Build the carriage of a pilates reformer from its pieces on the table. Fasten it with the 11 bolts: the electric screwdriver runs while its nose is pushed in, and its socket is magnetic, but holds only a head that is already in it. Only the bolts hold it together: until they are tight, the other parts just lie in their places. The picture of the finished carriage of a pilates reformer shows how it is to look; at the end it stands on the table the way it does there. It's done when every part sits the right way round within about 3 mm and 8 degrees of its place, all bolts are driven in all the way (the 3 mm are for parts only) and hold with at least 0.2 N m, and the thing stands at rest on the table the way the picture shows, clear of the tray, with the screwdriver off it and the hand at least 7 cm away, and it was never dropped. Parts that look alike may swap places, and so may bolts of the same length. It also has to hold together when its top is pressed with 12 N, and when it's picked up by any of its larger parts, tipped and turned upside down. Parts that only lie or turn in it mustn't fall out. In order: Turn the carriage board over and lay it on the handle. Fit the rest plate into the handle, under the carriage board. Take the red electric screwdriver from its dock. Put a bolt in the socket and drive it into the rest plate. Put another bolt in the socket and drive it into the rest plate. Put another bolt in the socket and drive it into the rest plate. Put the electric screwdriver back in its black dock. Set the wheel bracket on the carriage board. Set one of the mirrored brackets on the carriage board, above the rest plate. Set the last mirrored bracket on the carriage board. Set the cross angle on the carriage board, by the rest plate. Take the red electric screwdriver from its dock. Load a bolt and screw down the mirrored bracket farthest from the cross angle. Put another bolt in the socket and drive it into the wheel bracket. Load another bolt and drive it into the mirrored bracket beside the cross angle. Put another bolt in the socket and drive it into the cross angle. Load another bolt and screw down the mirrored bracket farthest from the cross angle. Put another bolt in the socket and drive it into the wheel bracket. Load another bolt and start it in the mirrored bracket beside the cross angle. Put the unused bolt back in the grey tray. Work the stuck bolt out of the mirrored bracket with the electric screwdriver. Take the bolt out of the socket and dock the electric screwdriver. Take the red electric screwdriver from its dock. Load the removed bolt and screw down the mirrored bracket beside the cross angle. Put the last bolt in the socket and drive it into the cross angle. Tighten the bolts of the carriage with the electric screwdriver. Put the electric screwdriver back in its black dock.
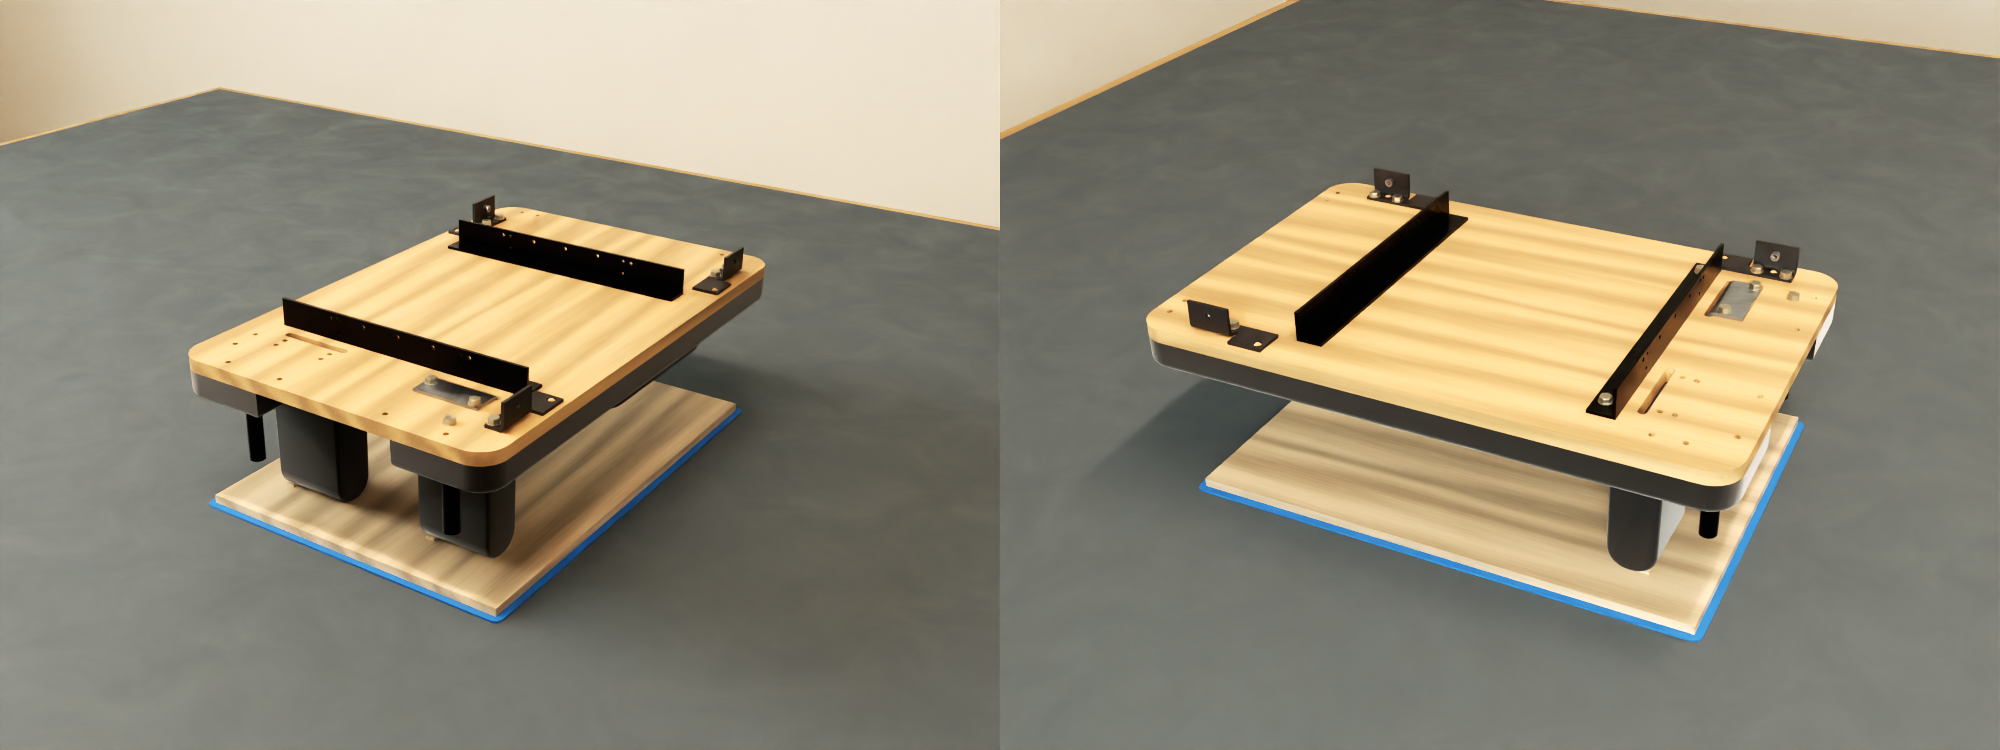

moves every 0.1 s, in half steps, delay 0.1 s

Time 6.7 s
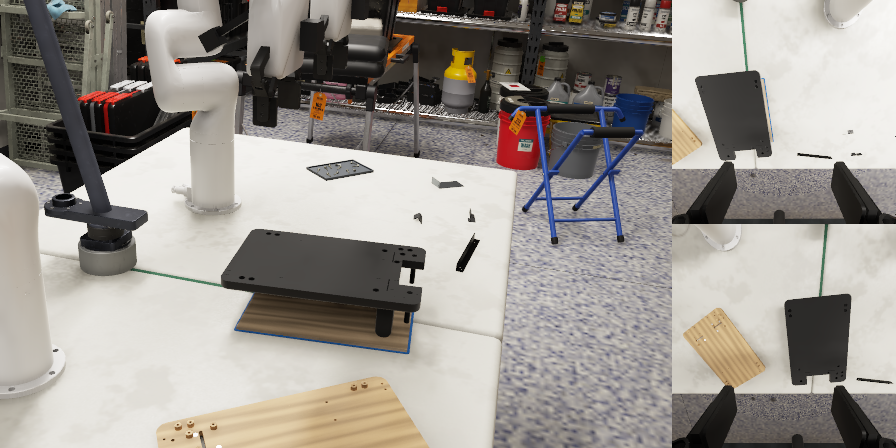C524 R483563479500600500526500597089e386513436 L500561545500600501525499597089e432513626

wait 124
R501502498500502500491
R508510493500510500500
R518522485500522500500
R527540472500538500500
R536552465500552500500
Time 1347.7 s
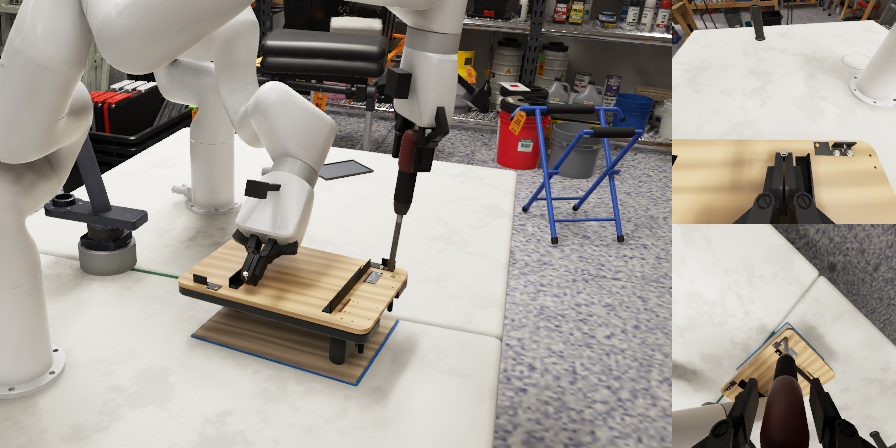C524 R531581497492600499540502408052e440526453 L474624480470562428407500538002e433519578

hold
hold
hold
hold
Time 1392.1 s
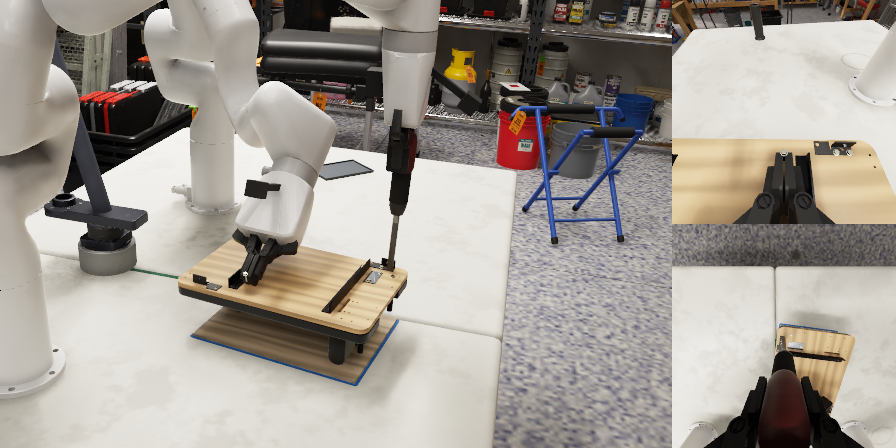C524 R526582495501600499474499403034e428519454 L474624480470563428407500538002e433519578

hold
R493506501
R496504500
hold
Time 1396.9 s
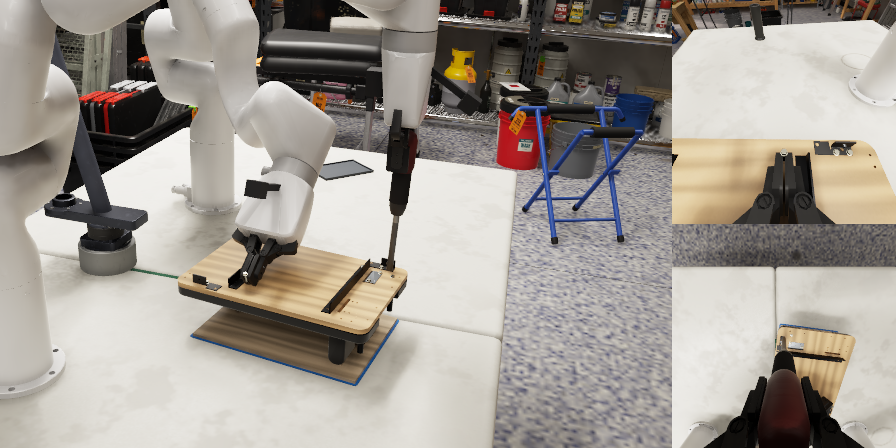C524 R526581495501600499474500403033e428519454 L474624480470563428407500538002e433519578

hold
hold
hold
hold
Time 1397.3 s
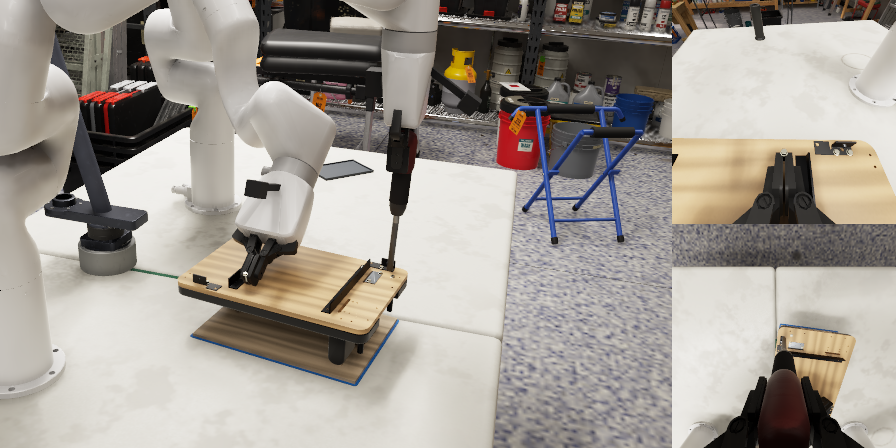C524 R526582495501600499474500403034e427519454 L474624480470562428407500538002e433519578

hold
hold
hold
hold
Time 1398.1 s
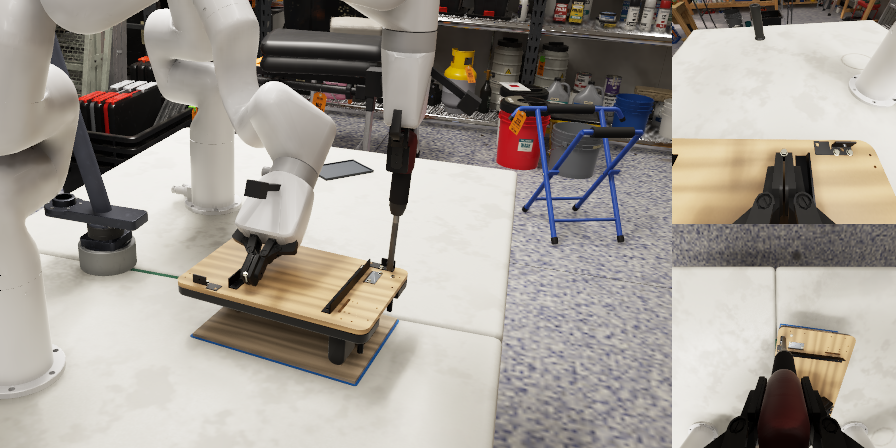C524 R526582495501600499474500403034e428519454 L474624480470562428407500538002e433519578

hold
hold
hold
hold
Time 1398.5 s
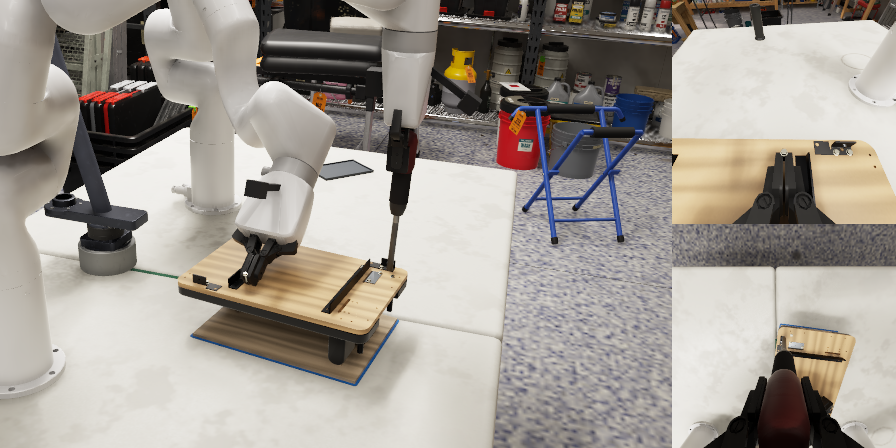C524 R526582495501600499474499403034e428519454 L474624480470562428407500538002e433519578

hold
hold
hold
hold
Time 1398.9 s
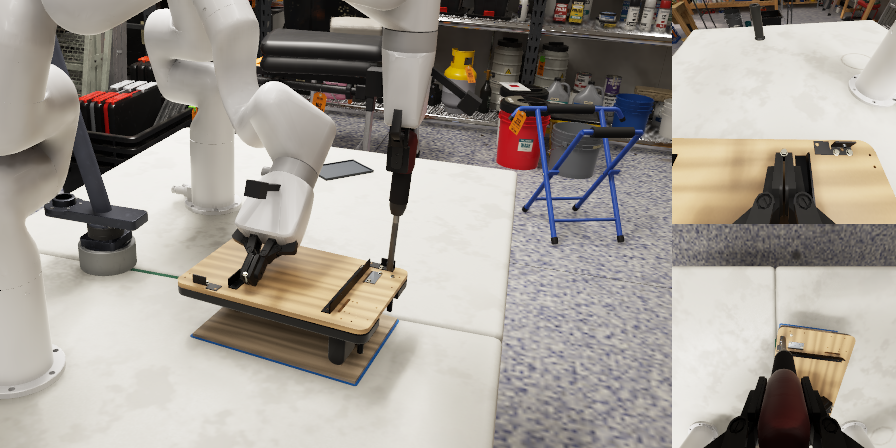C524 R526582495501600499474500403034e428519454 L474624480470563428407500538002e433519578

hold
hold
hold
hold
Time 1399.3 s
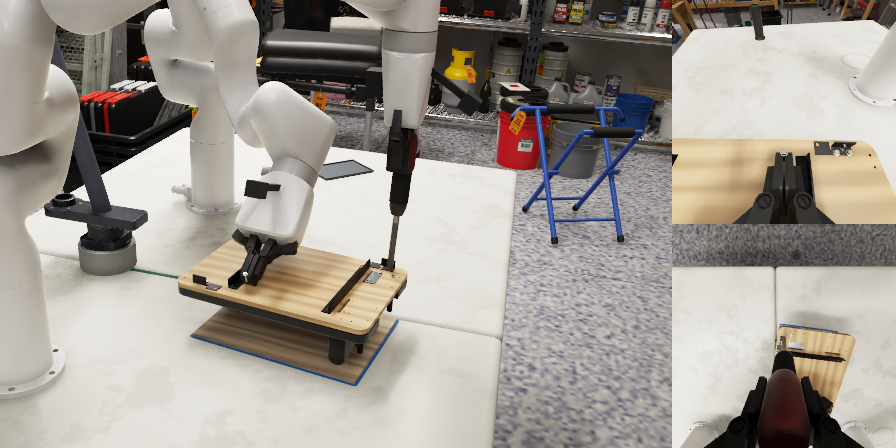C524 R526582495501600499474500403034e428519454 L474624480470562428407500538002e433519578

hold
hold
R495504501
R502502501498500503500
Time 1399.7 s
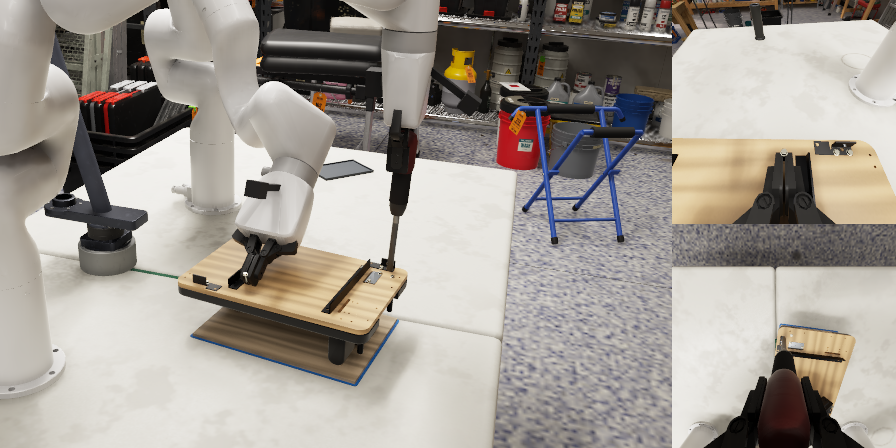C524 R526582495501600499474499403034e428519454 L474624480470563428407500538002e433519578

R508504502
R511502501498500503500
R511502501
R507500504496500500500
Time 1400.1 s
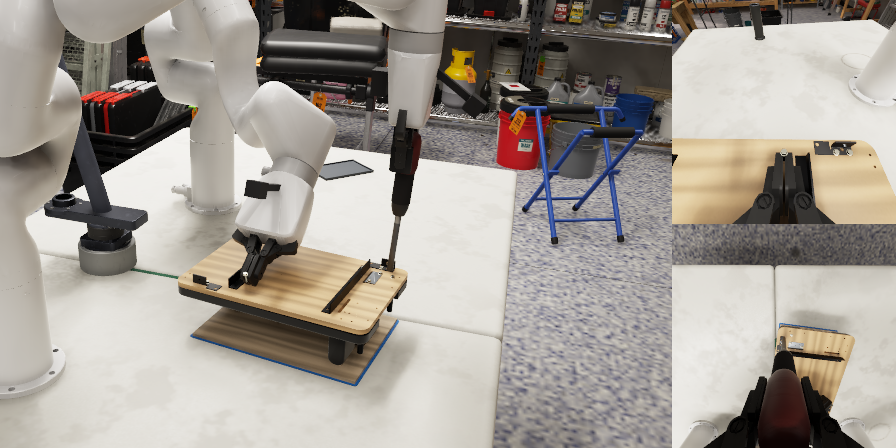C524 R528582496498600498474498403034e432521454 L474624480470562428407500538002e433519578

R501500505495500497500
R497500505494500494500
R496500507495498493500
R494502506494498494500
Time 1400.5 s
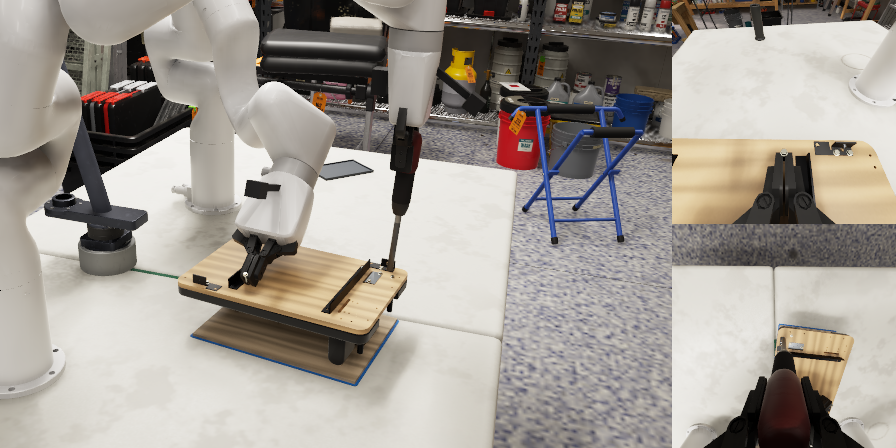C524 R527582497500600495475495403034e431521455 L474624480470562428407500538002e433519578

R494502506495500493500
R493500505495500493500
R492500502497500494500
R490500501498498492500
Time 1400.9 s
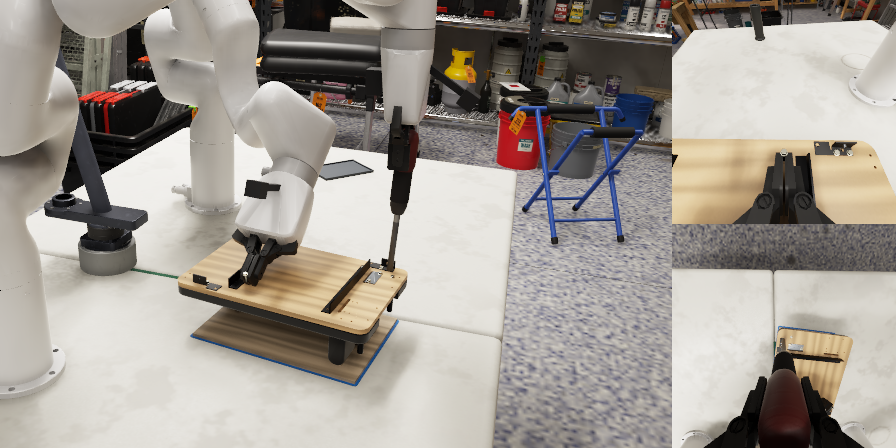C524 R526582497503600494474495404034e428519455 L474624480470562428407500538002e433519578

R489502503498498492500 L498504499
hold
hold
hold
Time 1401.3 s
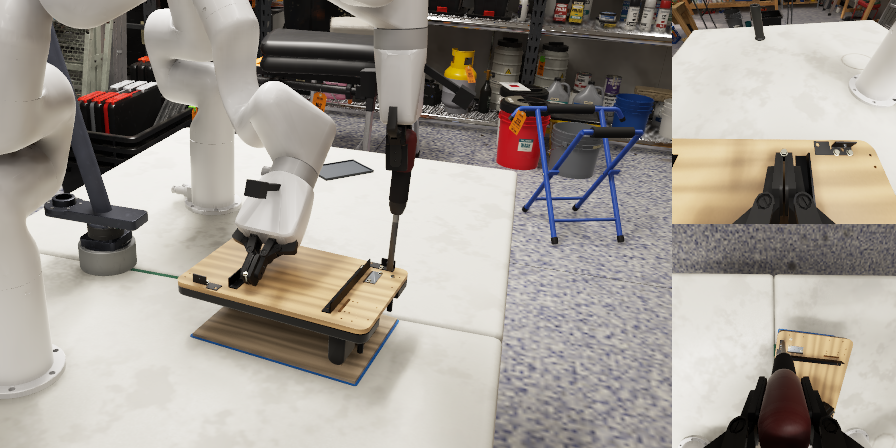C524 R526582497507600493474496404034e425518455 L474624480470562428407500538002e433519578

hold
hold
hold
hold
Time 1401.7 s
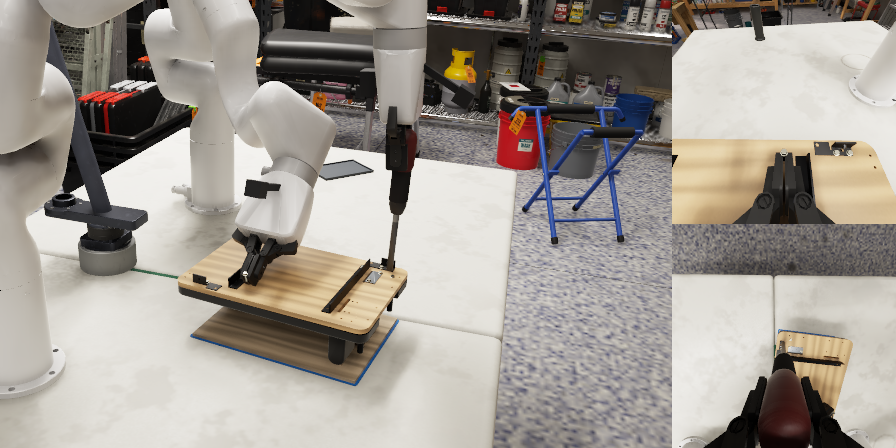C524 R526582497508599493474496404034e425518455 L474624480470562428407500538002e433519578

hold
hold
hold
hold
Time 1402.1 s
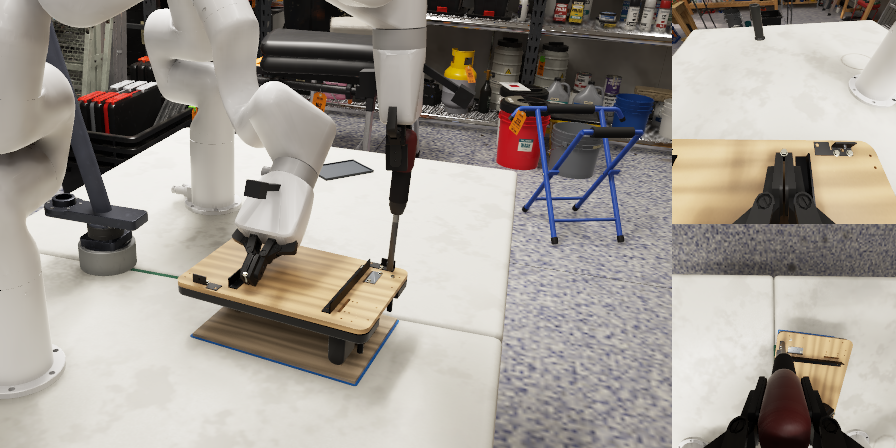C524 R526582497508599493474496404034e425517455 L474624480470563428407500538002e433519578

hold
hold
hold
hold
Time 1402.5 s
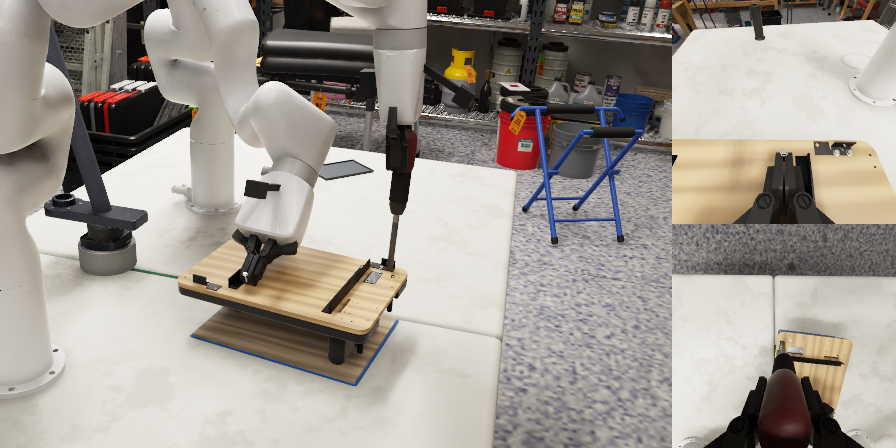C524 R526582497508599493474495404034e425518455 L474624480470563428407500538002e433519578

hold
R494502503501500503500
R493502505
hold
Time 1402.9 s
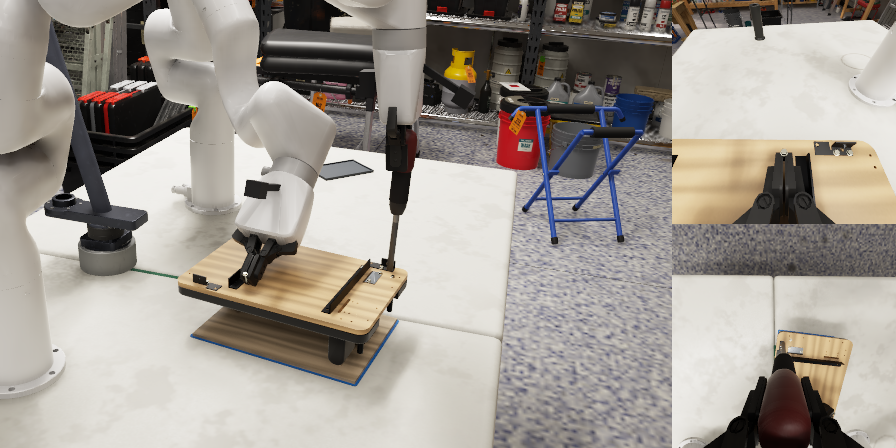C524 R526582497508599493474496404034e425518455 L474624480470563428407500538002e433519578

hold
hold
hold
hold
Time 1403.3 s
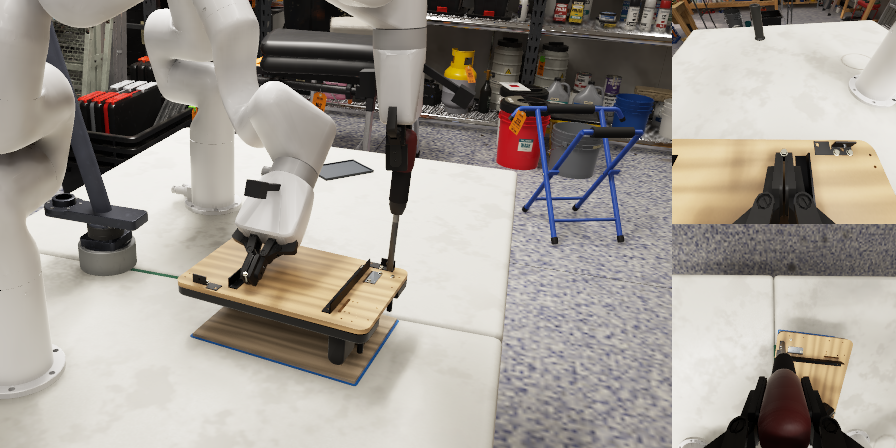C524 R526582497508599493474496404034e425518455 L474624480470562428407500538002e433519578

hold
hold
hold
R494504506
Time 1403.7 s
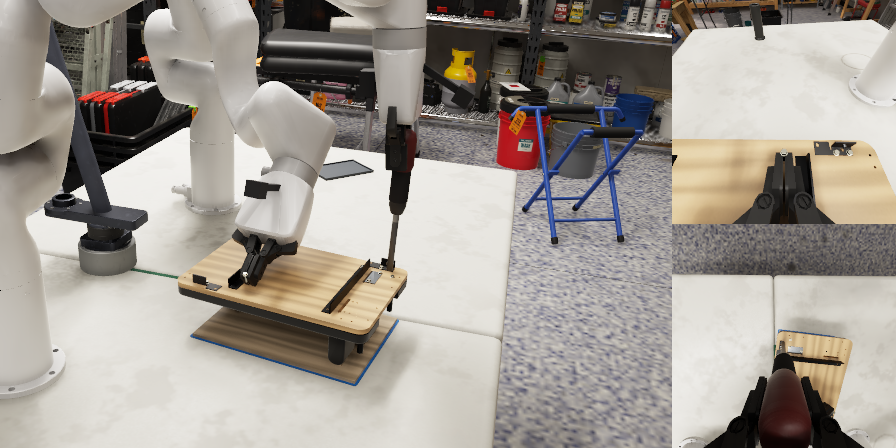C524 R526582497508599493474496404034e425518455 L474624480470562428407500538002e433519578

R495502504
hold
hold
hold
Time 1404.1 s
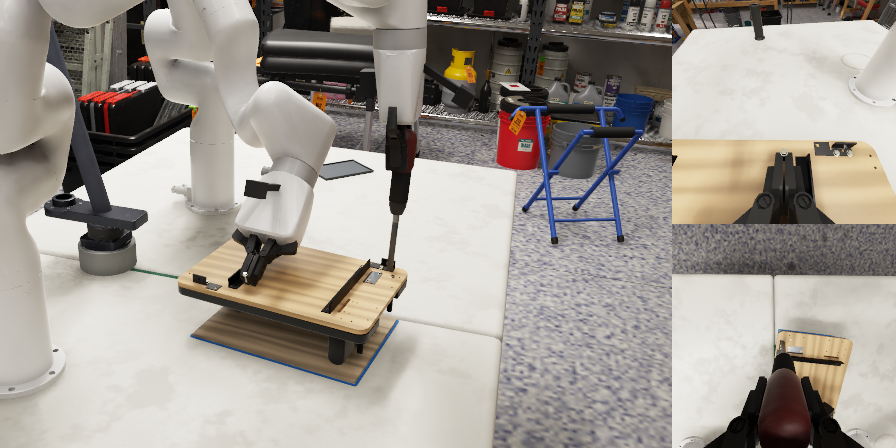C524 R526582497507600493474495404034e426518455 L474624479470563428407500538002e433519578

R493502505
hold
hold
hold
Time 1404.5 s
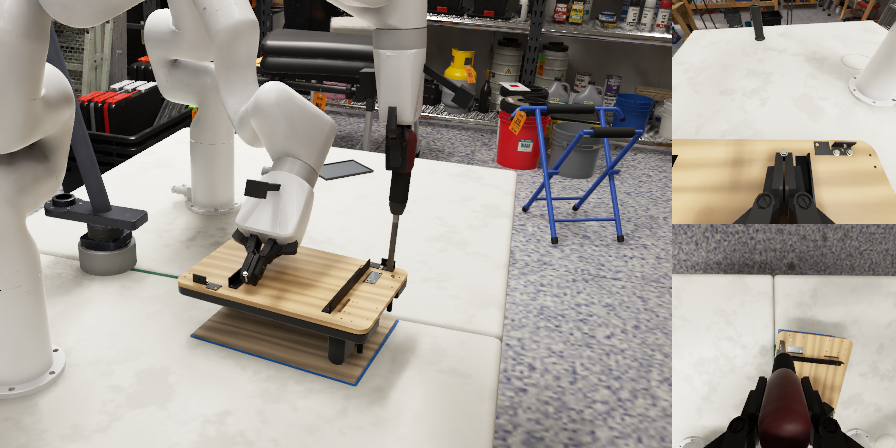C524 R526582497507600493474496404034e425518455 L474624480470562428407500538002e433519578

hold
hold
hold
hold
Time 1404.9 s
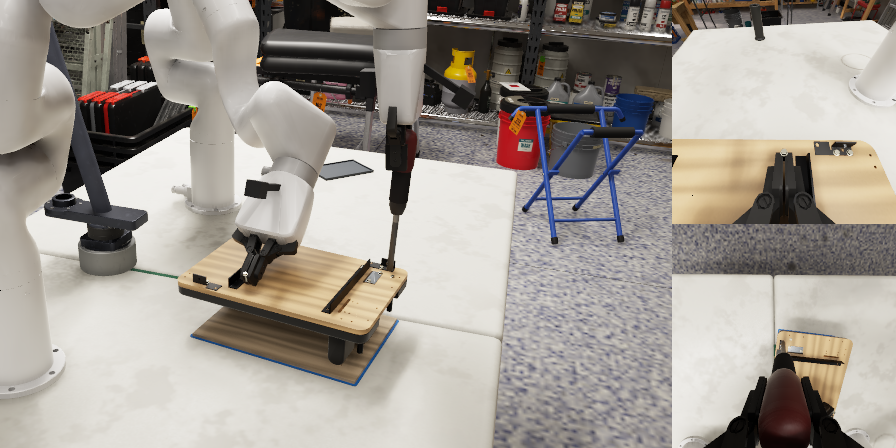C524 R526582497507600493474495404034e425518455 L474624479470562428407500538002e433519578

hold
R495502504
R495502504
hold
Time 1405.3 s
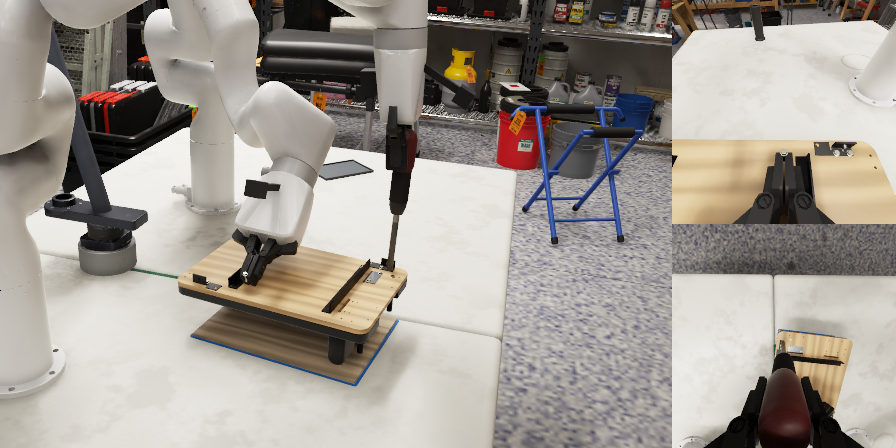C524 R526582497507600493474495404034e425518455 L474624479470562428407500538002e433519578

hold
hold
hold
hold
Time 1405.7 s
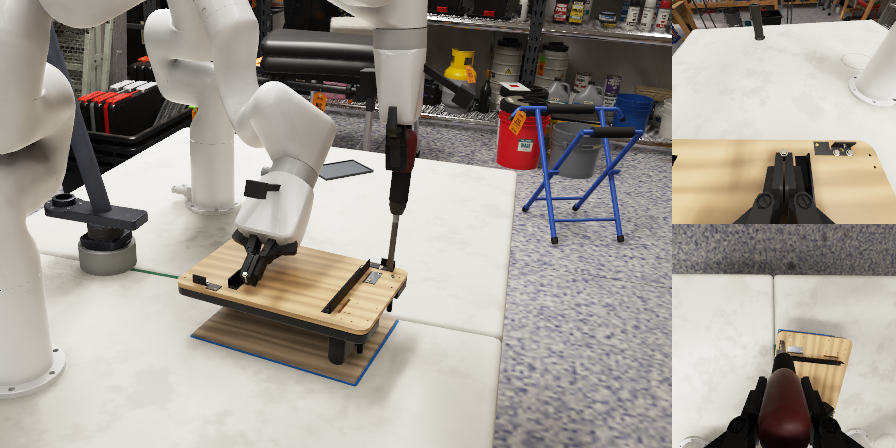C524 R526582497507600493474495404034e426518455 L474624480470563428407500538002e433519578

hold
hold
hold
hold
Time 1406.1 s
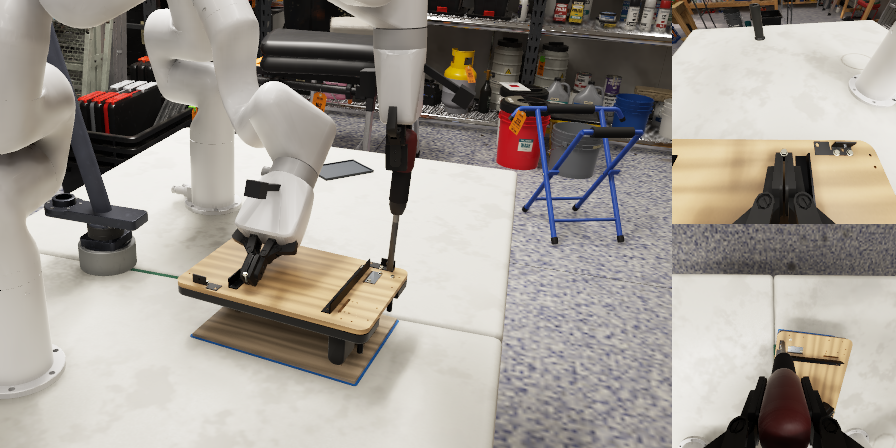C524 R526582497507600493474495404034e425518455 L474624479470562428407500538002e433519578

hold
hold
hold
hold
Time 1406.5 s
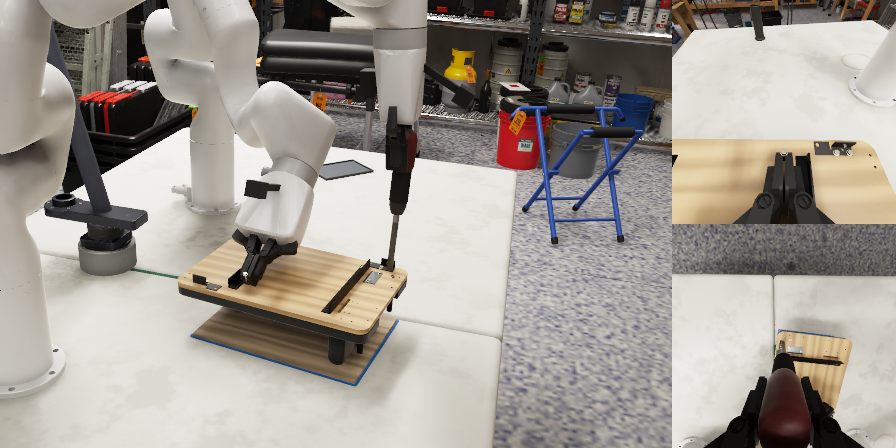C524 R526582497507599493474495404034e425518455 L474624480470562428407500538002e433519578

hold
hold
hold
hold
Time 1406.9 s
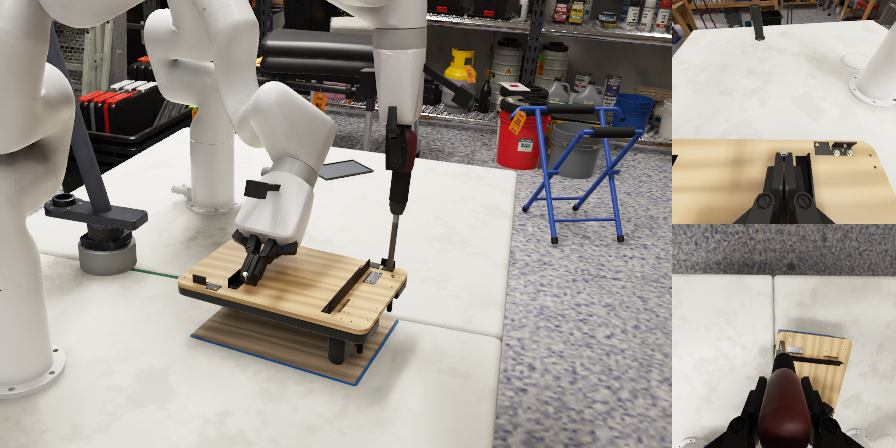C524 R526582497507600493474495404034e425518455 L474624480470562428407500538002e433519578

hold
hold
hold
hold
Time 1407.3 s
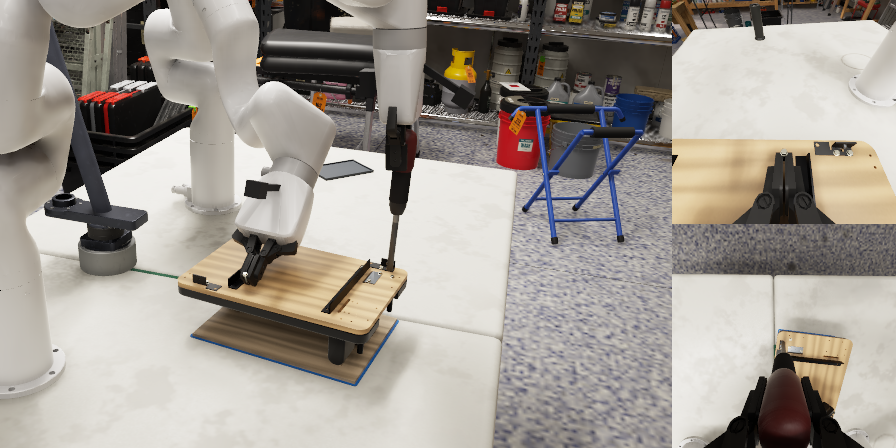C524 R526582497507599493474495404034e425518455 L474624480470563428407500538002e433519578

hold
hold
hold
hold
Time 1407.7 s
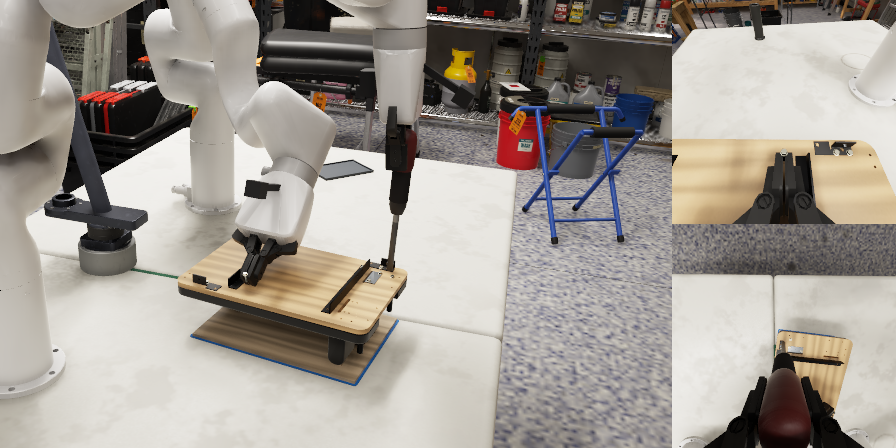C524 R526582497508599493474495404034e425518455 L474624480470563428407500538002e433519578

hold
hold
hold
hold
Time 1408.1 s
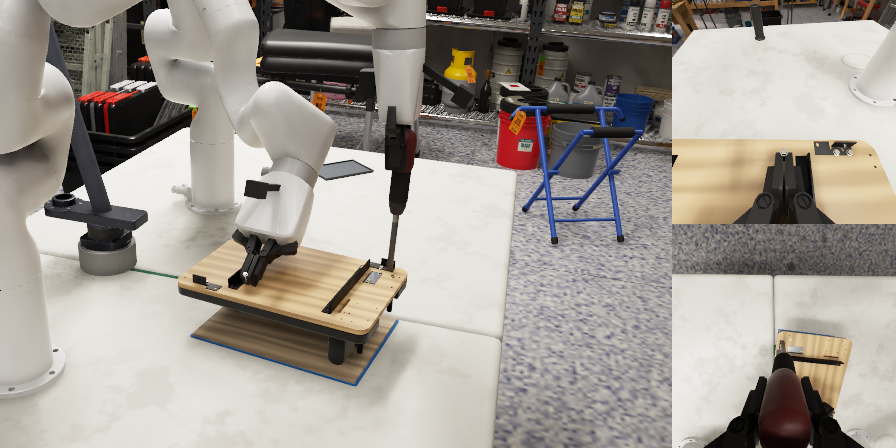C524 R526582497507600493474495404034e425518455 L474624480470563428407500538002e433519578

hold
hold
hold
hold
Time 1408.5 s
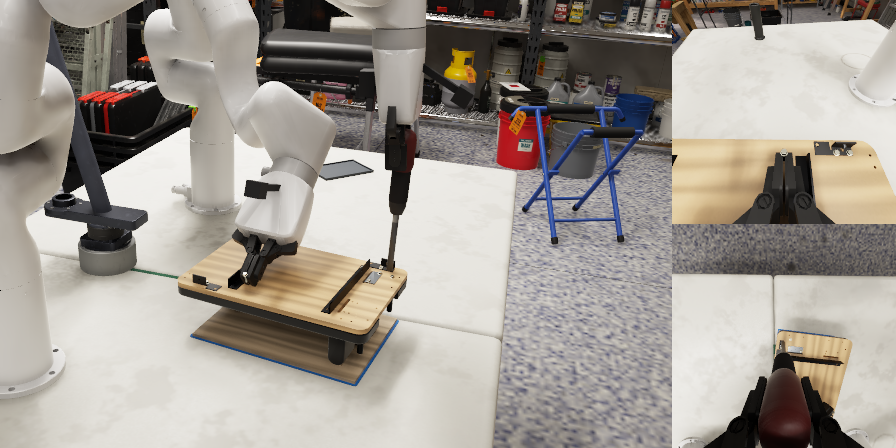C524 R526582497507599493474495404034e425518455 L474624480470563428407500538002e433519578

hold
hold
hold
hold
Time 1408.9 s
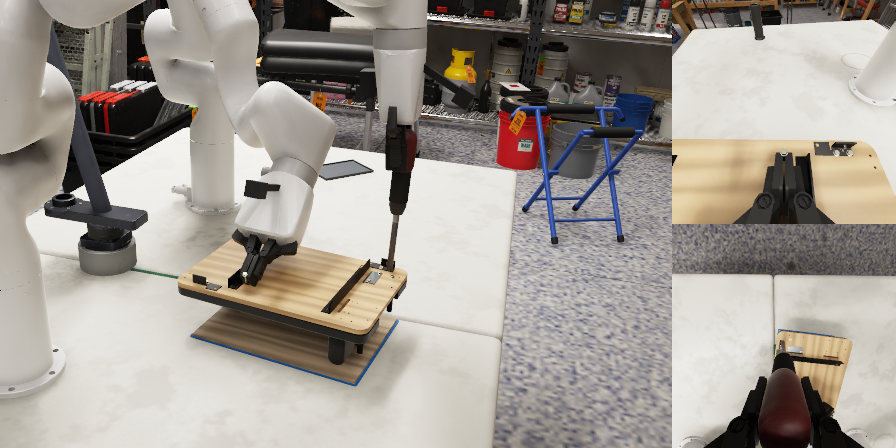C524 R526582497507600493474495404034e425518455 L474624479470563428407500538002e433519578

hold
hold
hold
hold
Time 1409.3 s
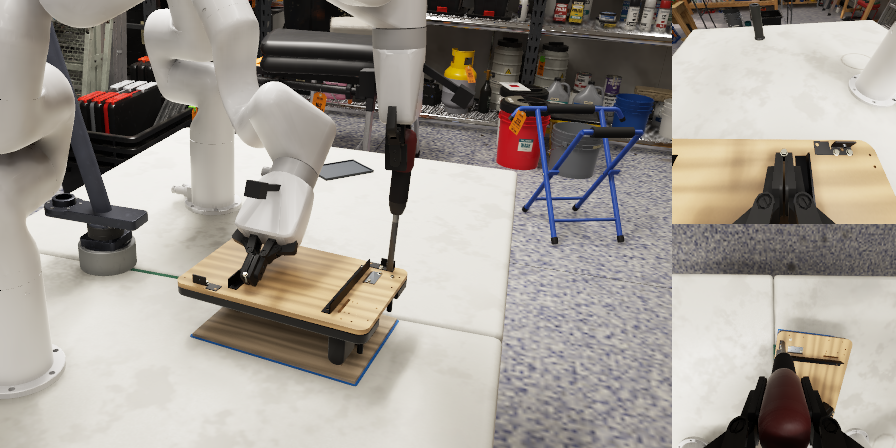C524 R526582497507599493474495404034e425518455 L474624480470563428407500538002e433519578

hold
hold
hold
L500500500
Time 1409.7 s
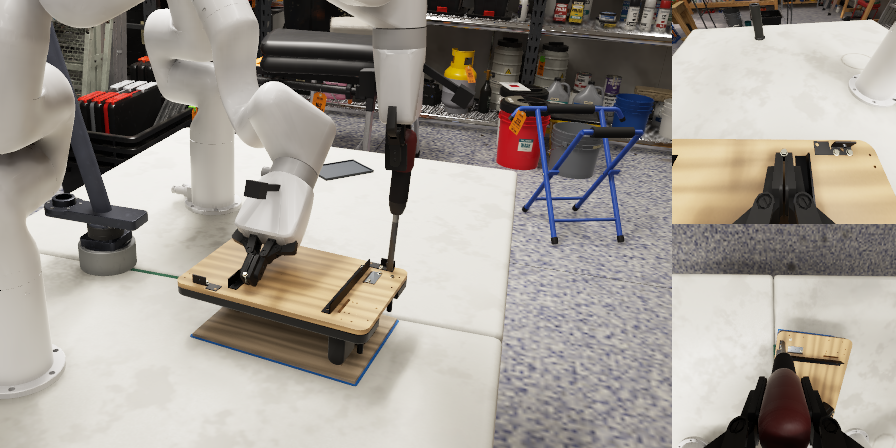C524 R526582497507599493474495404034e425518455 L474624480470563428407500538002e433519578

R496500502 L498496499
R500500500502500504500 L500490500
R504500498 L503484499500498500500
R505502496503500502500 L511482501500494500500
